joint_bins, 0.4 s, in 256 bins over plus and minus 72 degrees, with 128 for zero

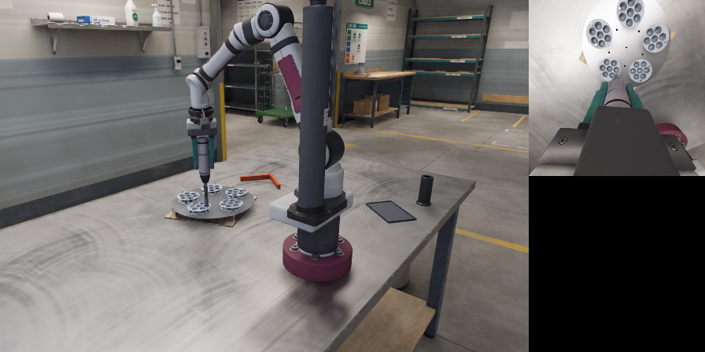R joints -4 20 107 -21 57 33, 394 9 179, 9 -8 -99, -64 -77 0, 33. Camera -425 704 510, 61 -72 -33, -77 -64 -1

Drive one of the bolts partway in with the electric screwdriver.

128 128 128 128 128 128 3
